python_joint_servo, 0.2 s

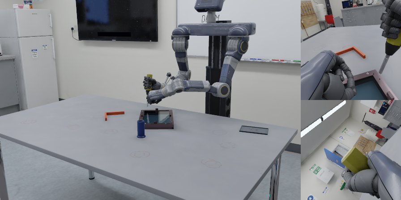R joints -21 -31 10 105 50 50 48, 419 -267 233, 91 25 32, 21 -96 16, 0, tips 36 65 102, 19 35 71, 5 34 71, -9 29 68, -21 29 65. L joints -21 33 -11 64 57 -62 -27, 463 -190 104, -29 -49 -82, -56 78 -26, 0, tips 17 -41 107, 19 -51 108, 6 -44 68, -10 -41 61, -21 -40 55. Torso joints 586. Base. Camera 1998 937 602, -78 -58 -24, -59 81 -2
right.servo_j([-0.372, -0.535, 0.177, 1.827, 0.873, 0.867, 0.831])
right.gripper.move(0.000)
right.move_thumb(0.036, 0.065, 0.102)
right.move_index(0.019, 0.035, 0.071)
right.move_middle(0.005, 0.034, 0.071)
right.move_ring(-0.009, 0.029, 0.068)
right.move_little(-0.021, 0.029, 0.065)
left.servo_j([-0.371, 0.570, -0.186, 1.124, 0.991, -1.075, -0.472])
left.gripper.move(0.000)
left.move_thumb(0.017, -0.041, 0.107)
left.move_index(0.019, -0.051, 0.108)
left.move_middle(0.006, -0.044, 0.068)
left.move_ring(-0.010, -0.041, 0.061)
left.move_little(-0.021, -0.040, 0.055)
torso.move(0.586)
base.move(0.000, 0.000, 0.000)

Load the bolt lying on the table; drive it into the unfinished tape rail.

right.servo_j([-0.382, -0.536, 0.178, 1.799, 0.858, 0.897, 0.864])
right.move_thumb(0.033, 0.074, 0.096)
right.move_index(0.021, 0.045, 0.054)
right.move_middle(0.005, 0.046, 0.057)
right.move_ring(-0.011, 0.043, 0.053)
right.move_little(-0.022, 0.041, 0.045)
left.servo_j([-0.370, 0.568, -0.186, 1.126, 0.991, -1.075, -0.473])
left.move_thumb(0.018, -0.043, 0.105)
left.move_index(0.019, -0.048, 0.107)
